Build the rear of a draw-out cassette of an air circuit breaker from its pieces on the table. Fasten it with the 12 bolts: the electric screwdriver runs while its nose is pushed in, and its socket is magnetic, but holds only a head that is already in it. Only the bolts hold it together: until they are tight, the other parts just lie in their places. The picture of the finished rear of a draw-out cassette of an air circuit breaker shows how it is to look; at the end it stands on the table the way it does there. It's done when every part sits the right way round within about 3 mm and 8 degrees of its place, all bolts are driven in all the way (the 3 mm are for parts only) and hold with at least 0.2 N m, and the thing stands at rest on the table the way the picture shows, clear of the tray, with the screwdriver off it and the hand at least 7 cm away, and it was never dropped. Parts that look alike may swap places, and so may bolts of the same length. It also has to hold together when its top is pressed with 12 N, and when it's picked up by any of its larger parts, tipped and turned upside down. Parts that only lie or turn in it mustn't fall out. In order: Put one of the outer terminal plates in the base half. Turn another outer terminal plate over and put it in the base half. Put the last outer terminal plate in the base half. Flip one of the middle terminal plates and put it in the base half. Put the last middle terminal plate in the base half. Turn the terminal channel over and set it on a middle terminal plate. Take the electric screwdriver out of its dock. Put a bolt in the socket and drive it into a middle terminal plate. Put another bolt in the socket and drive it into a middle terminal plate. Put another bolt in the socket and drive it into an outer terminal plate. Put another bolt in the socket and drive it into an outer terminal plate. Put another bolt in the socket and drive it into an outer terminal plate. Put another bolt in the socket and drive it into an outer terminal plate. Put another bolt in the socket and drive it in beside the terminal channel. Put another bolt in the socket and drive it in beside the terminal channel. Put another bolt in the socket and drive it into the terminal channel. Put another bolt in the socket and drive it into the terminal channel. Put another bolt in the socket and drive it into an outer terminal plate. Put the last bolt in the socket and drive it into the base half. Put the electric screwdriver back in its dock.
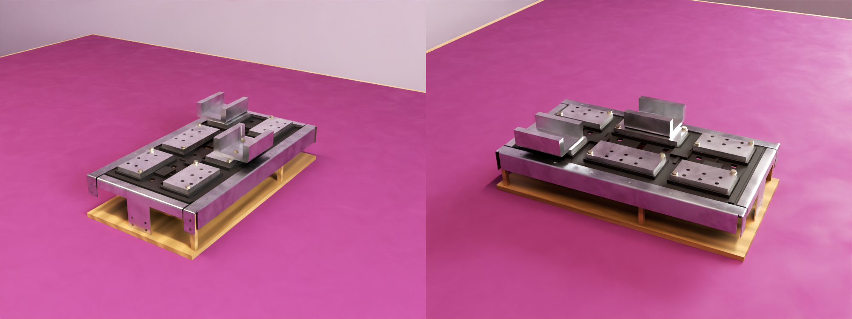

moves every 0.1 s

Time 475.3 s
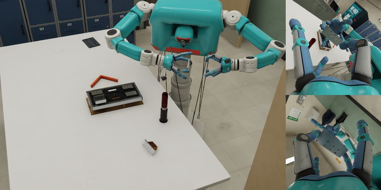C538 R557719598598511481520497598080t500453624i575500622m500546623r424500622e459715663 L580717595403517519483401503043t500528611i590500614m500472611r404500608e682718636

R476510508509501510500 L517509511496500481500
R467514510513501513500 L522513514495500475500
R461516512516502515500 L526516517494500471500
R459518513517502516500 L528518518494500469500
R460518513516503517500 L528518518494500468500
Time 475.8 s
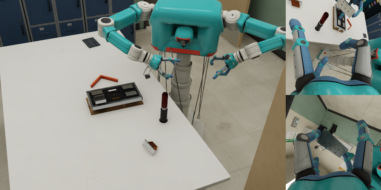C538 R537729604590540485526476593080t500453624i575500622m500546623r425500622e448701670 L594727603424564515438423512043t500528611i590500614m500472611r404500608e690699640

R460518513516504517500t500522495 L528518518494500468500
R460518513516505517500 L527517517494500468500
R461518513515505518500 L527517517494500468500
R462518512515506518500 L527517518494500468500
R462518511514507518500e500477506 L525516516495500471500
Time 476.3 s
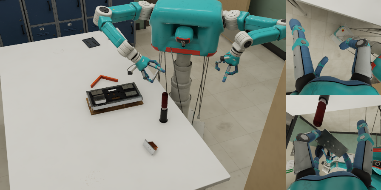C538 R515742611571570493546462580080t500453623i575500622m500546623r425500622e443687676 L610739612474596505405473518043t500528611i590500614m500472611r404500608e690688642

R461517511514507518500 L521514513495501474500
R460516511513508518500 L516511510496501480500e491494492
R459517511512508518500 L510506507498500487500
R459519512512509519500 L505502504499500494500
R459521511512509519500
